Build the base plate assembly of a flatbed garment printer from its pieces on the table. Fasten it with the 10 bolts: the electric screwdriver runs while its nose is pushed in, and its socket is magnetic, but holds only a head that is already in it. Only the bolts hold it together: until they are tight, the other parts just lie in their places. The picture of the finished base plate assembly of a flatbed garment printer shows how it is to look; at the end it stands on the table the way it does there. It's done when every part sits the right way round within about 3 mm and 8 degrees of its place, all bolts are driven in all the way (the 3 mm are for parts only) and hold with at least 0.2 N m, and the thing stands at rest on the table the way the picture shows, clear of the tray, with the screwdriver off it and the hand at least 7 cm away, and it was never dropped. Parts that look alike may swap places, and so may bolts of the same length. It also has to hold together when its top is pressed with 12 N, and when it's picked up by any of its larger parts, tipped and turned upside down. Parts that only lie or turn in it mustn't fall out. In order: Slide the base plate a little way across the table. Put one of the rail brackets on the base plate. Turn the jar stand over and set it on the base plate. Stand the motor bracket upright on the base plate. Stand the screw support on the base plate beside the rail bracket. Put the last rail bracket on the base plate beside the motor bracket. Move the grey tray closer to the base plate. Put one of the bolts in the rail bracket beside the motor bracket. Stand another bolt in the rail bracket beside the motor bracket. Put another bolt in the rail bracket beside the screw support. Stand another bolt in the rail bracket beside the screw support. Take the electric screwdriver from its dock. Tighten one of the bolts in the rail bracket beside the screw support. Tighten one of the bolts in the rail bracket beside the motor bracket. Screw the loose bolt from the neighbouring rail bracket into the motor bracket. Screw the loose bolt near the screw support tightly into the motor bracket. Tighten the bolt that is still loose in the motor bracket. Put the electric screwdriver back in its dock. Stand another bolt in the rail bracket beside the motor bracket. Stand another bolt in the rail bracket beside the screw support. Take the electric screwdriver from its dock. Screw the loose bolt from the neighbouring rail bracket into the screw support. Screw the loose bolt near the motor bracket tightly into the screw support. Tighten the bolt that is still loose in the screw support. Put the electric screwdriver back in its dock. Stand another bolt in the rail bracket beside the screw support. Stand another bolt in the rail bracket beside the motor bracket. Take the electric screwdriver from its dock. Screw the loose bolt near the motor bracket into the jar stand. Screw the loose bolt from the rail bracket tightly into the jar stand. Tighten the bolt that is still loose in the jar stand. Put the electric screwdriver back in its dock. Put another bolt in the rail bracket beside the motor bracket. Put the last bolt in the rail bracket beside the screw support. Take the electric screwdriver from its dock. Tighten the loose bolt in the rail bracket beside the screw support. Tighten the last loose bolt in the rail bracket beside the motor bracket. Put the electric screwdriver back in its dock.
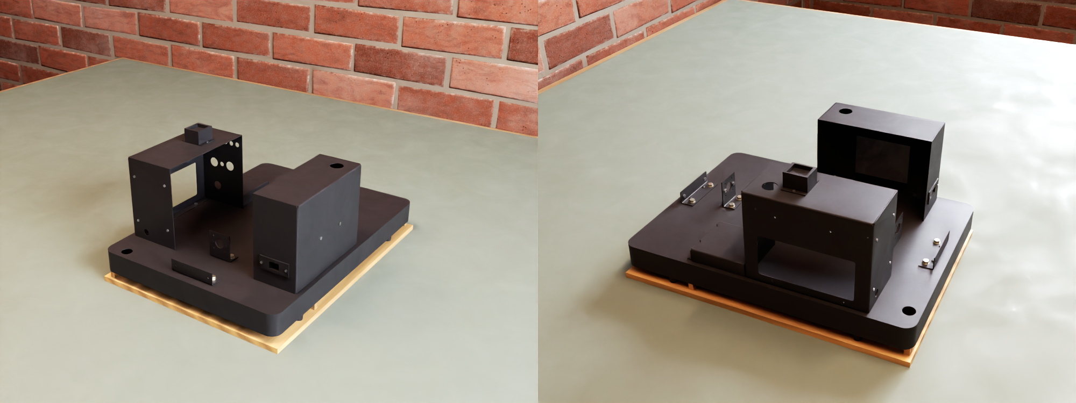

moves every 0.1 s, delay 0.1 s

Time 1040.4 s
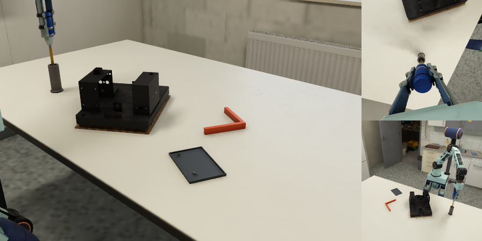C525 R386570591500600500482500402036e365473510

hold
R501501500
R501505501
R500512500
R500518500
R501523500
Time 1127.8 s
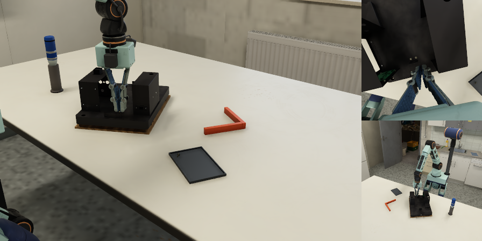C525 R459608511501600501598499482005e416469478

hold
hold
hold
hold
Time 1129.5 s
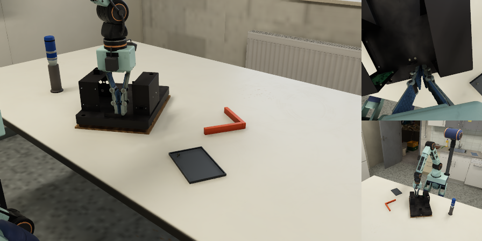C525 R459611511501600499598499482005e416472479

R500504501
Re498503499
hold
hold
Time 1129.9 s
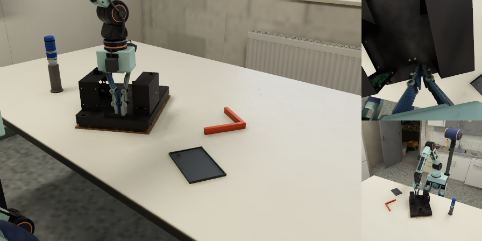C525 R459612511501600499598499482005e416473479

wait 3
R500501500
R500500500
hold
R500499500
R501500500
hold
R501501500
hold
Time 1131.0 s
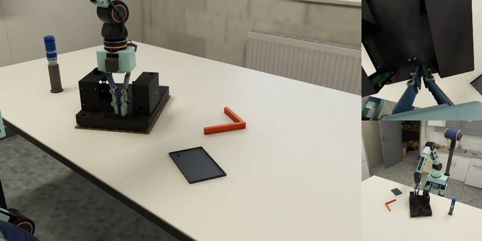C525 R459612511501600499598499482005e416472479

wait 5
R500500500
hold
hold
hold
R500501500
hold
hold
R500501500
hold
hold
R500501500500500500507
hold
hold
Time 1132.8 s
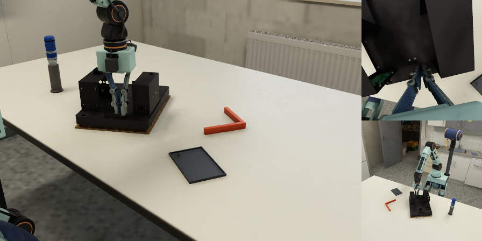C525 R459612511501600499598499482006e416472479

hold
R500501500500500500509
hold
hold
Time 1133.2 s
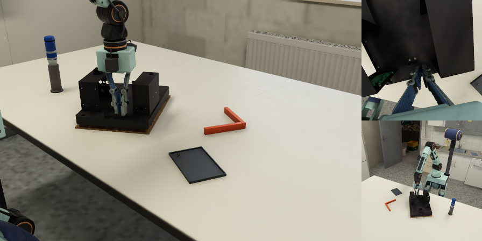C525 R459612511501600499598499482006e416472479

hold
R500501500500500500514
hold
R500501500500500500493
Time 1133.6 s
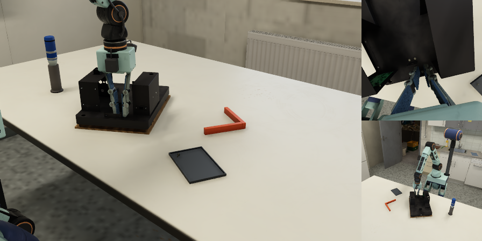C525 R459612511501600499598499483020e416472479

hold
hold
hold
hold
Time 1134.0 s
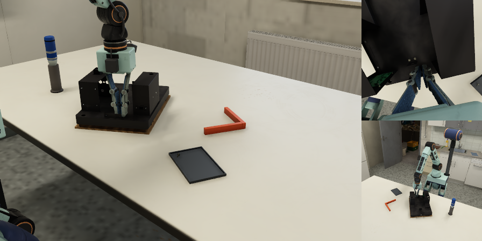C525 R459612511501600499598499483007e416473479

hold
hold
R500500500500500500506
hold
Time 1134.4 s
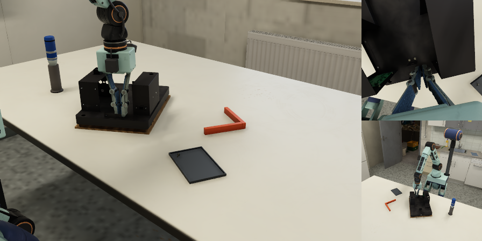C525 R459612511501600499598499483007e416473479

hold
R500500500500500500496
hold
hold
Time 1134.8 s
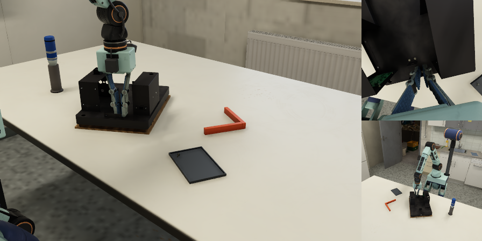C525 R459612511501600499598499483010e416473479

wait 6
R500498500
R500494500e500494499
R500493500
hold
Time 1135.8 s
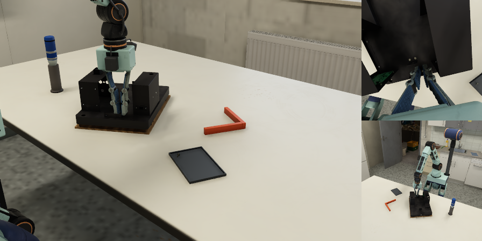C525 R459610511501600499598499483010e416471479

hold
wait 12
R500499500
R499495500
R499489500500500501500
